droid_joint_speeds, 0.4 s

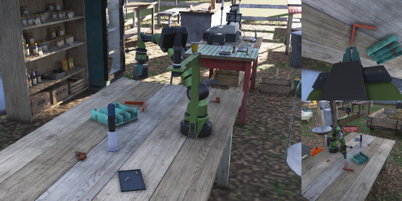R joints 25 41 -23 59 -9 98 69, 442 -302 205, 9 6 -99, -57 82 0, 8. Camera -346 1702 771, 32 -89 -33, -94 -34 1

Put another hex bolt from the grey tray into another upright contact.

[0.35, 0.05, -0.07, -0.06, -0.18, 0.08, 0.08, 1.00]
